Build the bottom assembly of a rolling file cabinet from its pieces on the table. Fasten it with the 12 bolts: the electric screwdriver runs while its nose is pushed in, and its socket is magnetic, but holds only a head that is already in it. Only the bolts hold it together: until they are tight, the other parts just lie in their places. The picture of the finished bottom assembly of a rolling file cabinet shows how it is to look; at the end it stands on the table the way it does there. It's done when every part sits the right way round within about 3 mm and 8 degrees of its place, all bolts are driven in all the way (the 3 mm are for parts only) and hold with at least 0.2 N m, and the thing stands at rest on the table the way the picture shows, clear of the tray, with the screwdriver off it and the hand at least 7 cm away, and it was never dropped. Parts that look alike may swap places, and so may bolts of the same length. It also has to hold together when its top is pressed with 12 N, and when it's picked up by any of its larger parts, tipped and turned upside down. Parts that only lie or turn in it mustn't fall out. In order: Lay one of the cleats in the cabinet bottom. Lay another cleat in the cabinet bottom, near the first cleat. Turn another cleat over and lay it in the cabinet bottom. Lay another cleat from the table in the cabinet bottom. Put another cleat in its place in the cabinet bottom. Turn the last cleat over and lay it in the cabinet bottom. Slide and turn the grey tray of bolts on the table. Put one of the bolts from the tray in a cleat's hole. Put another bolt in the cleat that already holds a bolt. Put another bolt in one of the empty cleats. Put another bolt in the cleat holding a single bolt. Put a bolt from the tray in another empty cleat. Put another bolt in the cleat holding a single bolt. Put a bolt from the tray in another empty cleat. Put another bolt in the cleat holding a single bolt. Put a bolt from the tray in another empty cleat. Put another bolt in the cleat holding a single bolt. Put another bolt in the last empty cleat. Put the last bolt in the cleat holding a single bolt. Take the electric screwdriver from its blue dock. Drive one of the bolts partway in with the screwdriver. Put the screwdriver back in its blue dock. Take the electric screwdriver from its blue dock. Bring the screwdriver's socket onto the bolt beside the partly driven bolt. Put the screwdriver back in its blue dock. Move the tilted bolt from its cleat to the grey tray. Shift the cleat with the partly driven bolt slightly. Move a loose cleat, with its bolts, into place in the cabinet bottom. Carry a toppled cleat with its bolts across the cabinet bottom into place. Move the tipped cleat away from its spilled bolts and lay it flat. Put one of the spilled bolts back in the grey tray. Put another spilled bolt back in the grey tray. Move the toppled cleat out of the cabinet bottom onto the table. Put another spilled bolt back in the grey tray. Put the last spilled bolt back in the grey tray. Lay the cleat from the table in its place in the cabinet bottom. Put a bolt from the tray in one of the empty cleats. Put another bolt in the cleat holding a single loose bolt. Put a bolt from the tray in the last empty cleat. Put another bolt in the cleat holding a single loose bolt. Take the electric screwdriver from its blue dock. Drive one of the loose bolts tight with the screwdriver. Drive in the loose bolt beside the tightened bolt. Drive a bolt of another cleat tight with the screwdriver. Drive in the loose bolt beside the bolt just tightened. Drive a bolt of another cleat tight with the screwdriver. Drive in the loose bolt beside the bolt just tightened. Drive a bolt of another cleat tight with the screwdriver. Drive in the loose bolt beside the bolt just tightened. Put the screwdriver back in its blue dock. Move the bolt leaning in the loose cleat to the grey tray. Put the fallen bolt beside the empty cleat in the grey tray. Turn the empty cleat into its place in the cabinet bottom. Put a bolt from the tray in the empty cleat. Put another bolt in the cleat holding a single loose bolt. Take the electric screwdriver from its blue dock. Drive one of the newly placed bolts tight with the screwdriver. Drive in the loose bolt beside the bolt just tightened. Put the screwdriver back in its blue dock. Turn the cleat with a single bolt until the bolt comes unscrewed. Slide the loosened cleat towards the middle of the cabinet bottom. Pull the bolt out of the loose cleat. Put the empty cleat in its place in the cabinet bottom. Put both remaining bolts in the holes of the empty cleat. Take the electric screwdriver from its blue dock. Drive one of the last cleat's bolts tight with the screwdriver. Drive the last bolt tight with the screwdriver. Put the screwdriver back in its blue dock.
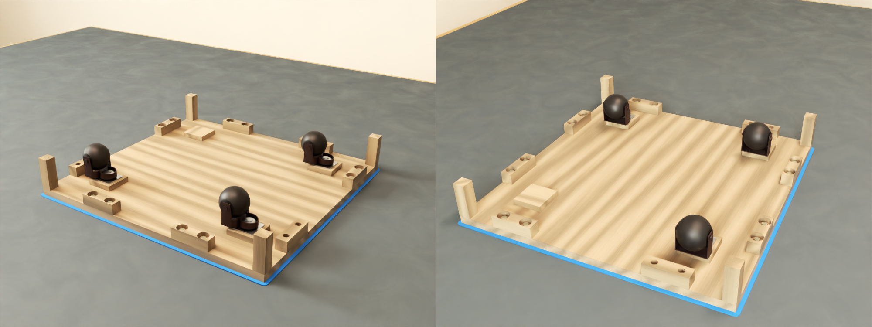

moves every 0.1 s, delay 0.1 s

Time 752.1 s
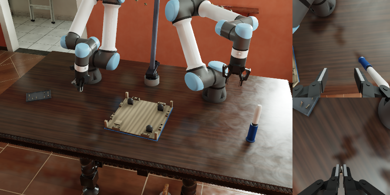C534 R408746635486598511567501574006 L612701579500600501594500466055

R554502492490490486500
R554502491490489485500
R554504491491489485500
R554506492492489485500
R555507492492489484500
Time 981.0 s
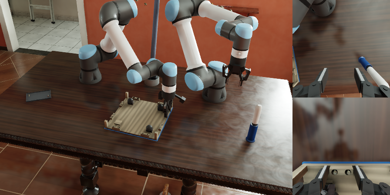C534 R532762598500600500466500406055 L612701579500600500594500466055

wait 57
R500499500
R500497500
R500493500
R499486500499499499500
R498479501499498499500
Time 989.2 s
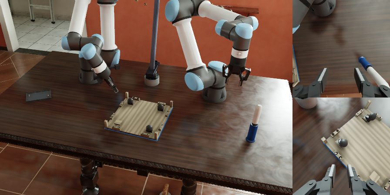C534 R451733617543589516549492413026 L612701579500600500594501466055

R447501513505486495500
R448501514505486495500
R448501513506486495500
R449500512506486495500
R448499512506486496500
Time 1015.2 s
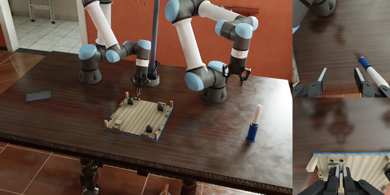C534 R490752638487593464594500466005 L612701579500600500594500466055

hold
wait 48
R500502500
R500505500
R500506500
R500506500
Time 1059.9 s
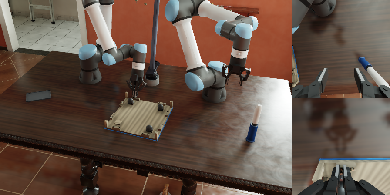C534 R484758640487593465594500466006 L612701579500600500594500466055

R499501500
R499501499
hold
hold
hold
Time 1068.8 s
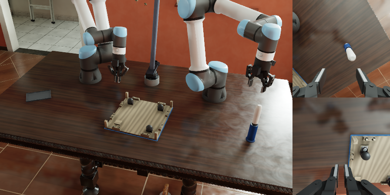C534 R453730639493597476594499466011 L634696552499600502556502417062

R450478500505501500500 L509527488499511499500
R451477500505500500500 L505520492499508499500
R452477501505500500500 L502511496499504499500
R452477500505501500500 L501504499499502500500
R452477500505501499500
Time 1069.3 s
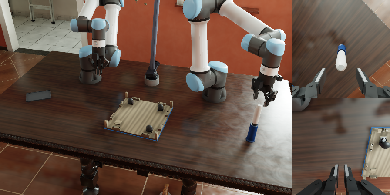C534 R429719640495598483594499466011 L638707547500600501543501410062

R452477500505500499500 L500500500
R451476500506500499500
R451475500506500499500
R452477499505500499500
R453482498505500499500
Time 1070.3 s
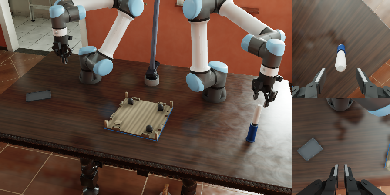C534 R382701640500600499594500466011 L638707547499600500542501409062

hold
hold
hold
hold
hold
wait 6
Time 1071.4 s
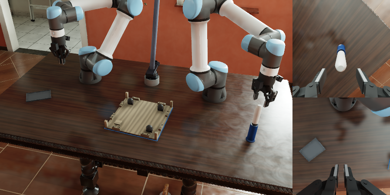C534 R381702640500600500594500466011 L638707547499600501542501409062

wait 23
L500502500
L500506501
L500513501
L500519501
L499522500
L499521500
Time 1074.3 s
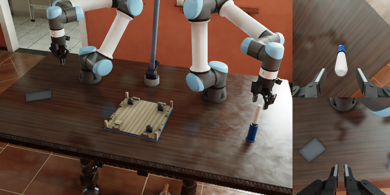C534 R381702640500600500594500466011 L638713547499600501542501409062

L499520500
L500519501
L500516500
L500511500
L500505500
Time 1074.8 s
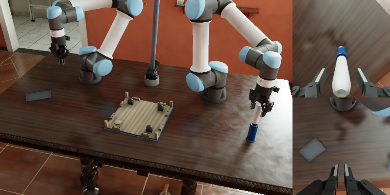C534 R381702640500600500594500466011 L638723547499600501542501409062

L500502500
hold
L500500500500500499460
L500500500500500499460
L500500500500500500460
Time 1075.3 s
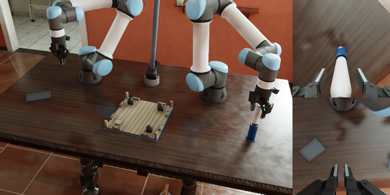C534 R381702640500600500594500466011 L638724547500600501542500409046

L500500500500500500468
hold
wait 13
L500497501
L500492501
L500481501
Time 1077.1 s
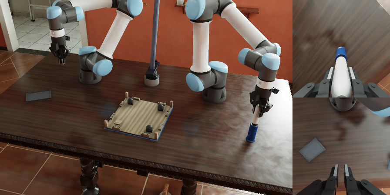C534 R381702640500600500594500466011 L638723547500600500542500409030

L500470500
L500459500
L500452500
L500447500
L499447501
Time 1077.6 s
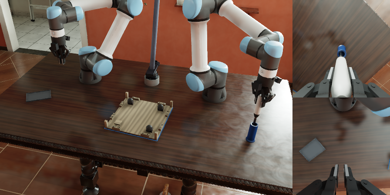C534 R381702640499600500594500466011 L637704547500600500542500409030

L494453502
L487460504
L477473508
L468485513
L460496517
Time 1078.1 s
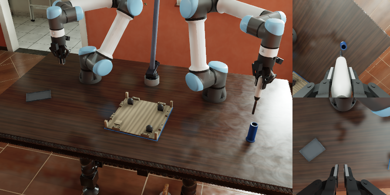C534 R381702640499600500594500466011 L630684550500600500542500409030

L455503519500500501500
L453508519
L451510519
L452510518
L453510518
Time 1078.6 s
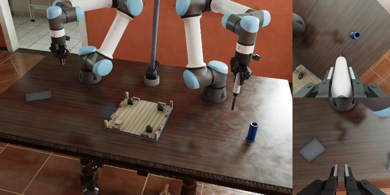C534 R381702640499600500594500466011 L605687561501600501542500409030

L453511519
L453512520
L453512521
L453511522
L453511521
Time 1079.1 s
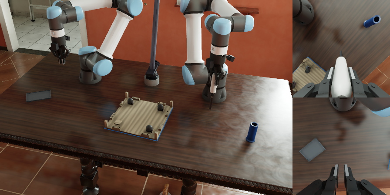C534 R381702640499600500594500466011 L582693571501600501542500409030

L452513519
L452514518
L453514520
L453514520
L452514519
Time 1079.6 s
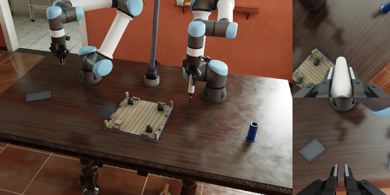C534 R381702640499600500594500466011 L554701583501600500542500409030

L454516517
L457518517
L465519514
L472519511
L481516507
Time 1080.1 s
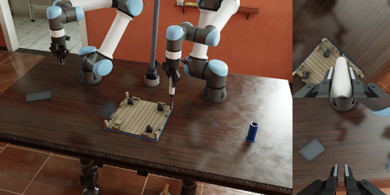C534 R381702640499600500594500466011 L533711592501600500542500409030

L490513503
L496508501
hold
hold
hold
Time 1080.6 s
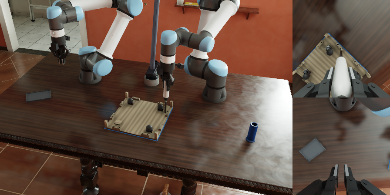C534 R381702640500600500594500466011 L528716594500600500542500409030

hold
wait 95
L502500500
L505502501
L506503501
L505504500
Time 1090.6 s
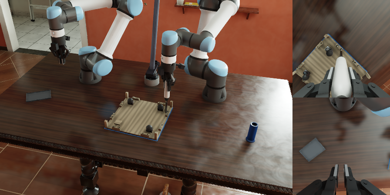C534 R381702640500600500594500466011 L530717594500600500542500409030

L503504500
L501504500
hold
L500501500
L500501500
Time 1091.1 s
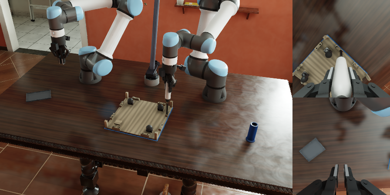C534 R381702640500600500594500466011 L531719594500600500542500409030

L500501501
L500501501
hold
hold
hold
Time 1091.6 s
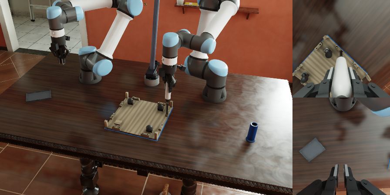C534 R381702640500600500594500466011 L531719594500600500542500409030

hold
hold
hold
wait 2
L500501501
hold
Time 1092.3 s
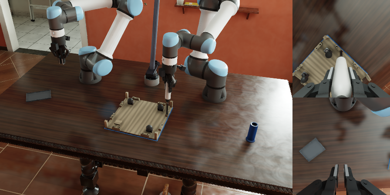C534 R381702640500600500594500466011 L531719594500600500542500409030

L499501501
hold
hold
hold
hold
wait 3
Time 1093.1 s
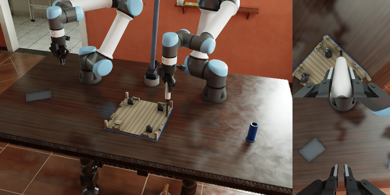C534 R381702640500600500594500466011 L531719594501600500542499409030

hold
hold
hold
hold
hold
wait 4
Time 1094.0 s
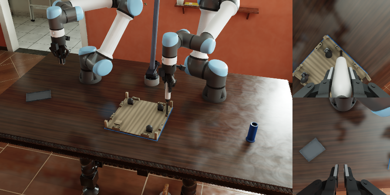C534 R381702640500600500594500466011 L531719594501600500542499409030

hold
hold
hold
hold
hold
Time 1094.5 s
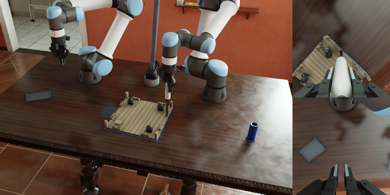C534 R381702640500600500594500466011 L531719594501600500542499409030

hold
hold
hold
hold
hold
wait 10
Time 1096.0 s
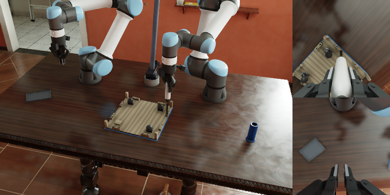C534 R381702640500600500594500466011 L531719594501600500542499409030

hold
hold
hold
hold
hold
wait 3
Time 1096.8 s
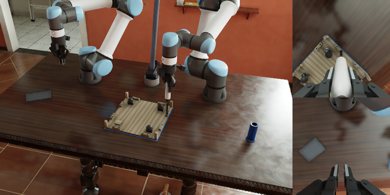C534 R381702640500600500594500466011 L531719594501600500542499409030

hold
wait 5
L500503500
L500507500
L500507501
hold
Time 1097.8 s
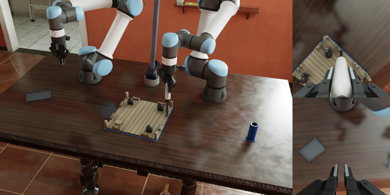C534 R381702640500600500594500466011 L531720594501600500542500409030

L500504500
L500504500
L500505501
hold
hold
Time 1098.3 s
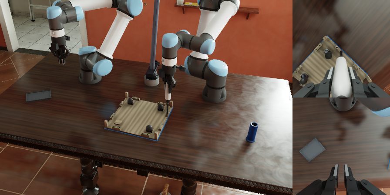C534 R381702640500600500594500466011 L531720594502600500542499409030

L500506500
hold
hold
hold
L499505501
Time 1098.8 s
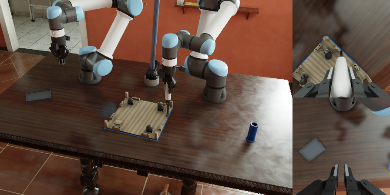C534 R381702640500600500594500466011 L531721594502600500542500409030

hold
hold
hold
hold
hold
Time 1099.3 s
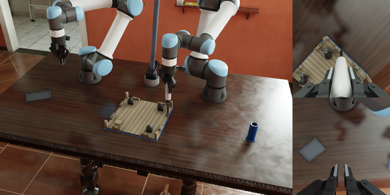C534 R381702640500600500594500466011 L531721594502600500542499409030

hold
hold
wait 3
L499502500
L499499500
L499497499
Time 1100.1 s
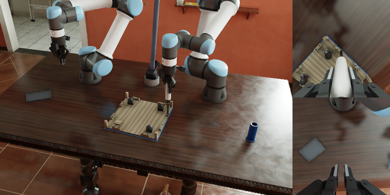C534 R381702640500600500594500466011 L531720594502600500542499409030

L499496499
hold
hold
hold
hold
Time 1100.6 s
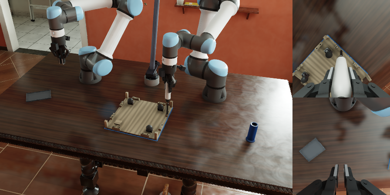C534 R381702640500600500594500466011 L531719594500600500542500409030

hold
hold
hold
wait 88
L498499500
hold
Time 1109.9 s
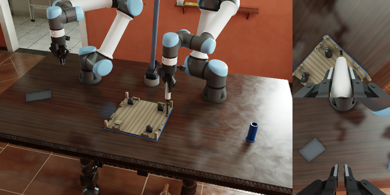C534 R381702640500600500594500466011 L531719594500600500542500409030

L499500500
hold
L500500500
hold
hold
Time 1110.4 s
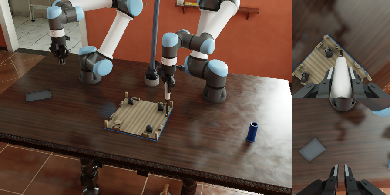C534 R381702640500600500594500466011 L530719594500600500542500409030

hold
hold
hold
hold
hold
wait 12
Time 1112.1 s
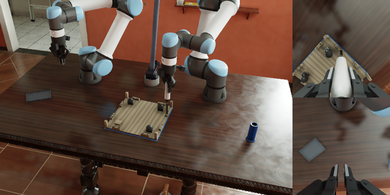C534 R381702640500600500594500466011 L530719594500600500542500409030

hold
hold
hold
hold
hold
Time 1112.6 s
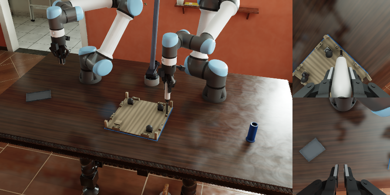C534 R381702640500600500594500466011 L530719594500600500542500409030

hold
hold
hold
hold
hold
hold
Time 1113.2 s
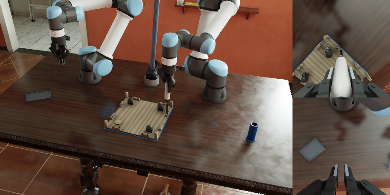C534 R381702640500600500594500466011 L530719594500600500542500409030

hold
hold
hold
hold
hold
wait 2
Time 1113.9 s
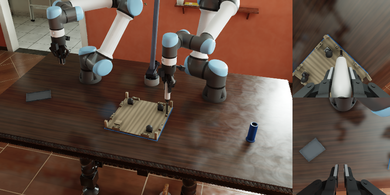C534 R381702640500600500594500466011 L530719594500600500542500409030

hold
hold
hold
hold
hold
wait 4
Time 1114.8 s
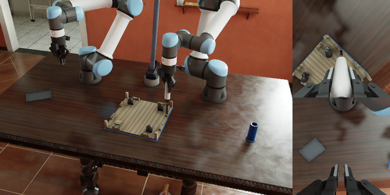C534 R381702640500600500594500466011 L530719594500600500542500409030

L500501500
L500506500
L501510500
hold
L501506501
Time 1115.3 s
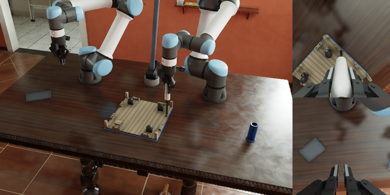C534 R381702640500600500594500466011 L530720594500600500542500409030

hold
hold
hold
hold
L501506502
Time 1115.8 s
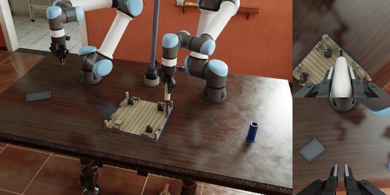C534 R381702640500600500594500466011 L530721594500600499542499409029

hold
L501506502
hold
hold
L501506502
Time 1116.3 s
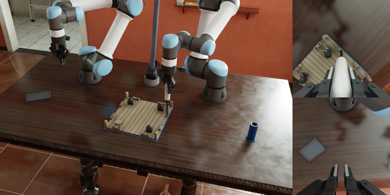C534 R381702640500600500594500466011 L530721594500600499542499409029

hold
L500506501
hold
hold
hold
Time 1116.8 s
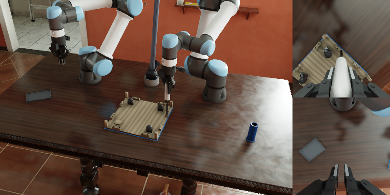C534 R381702640500600500594500466011 L530722594500600499542499409029

L501505501
hold
hold
hold
L501502501
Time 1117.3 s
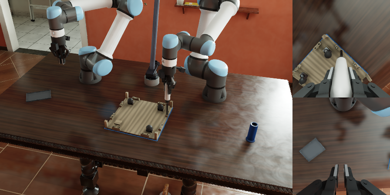C534 R381702640500600500594500466011 L530722594500600499542499409029

L500498501
L500495500
L500494500
L499494500
hold
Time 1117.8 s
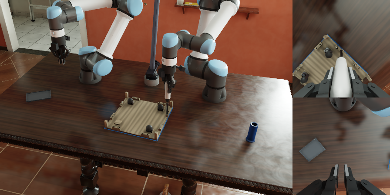C534 R381702640500600500594500466011 L530719594500600500542500409029

hold
hold
hold
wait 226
L501499500
L501499500500500501500
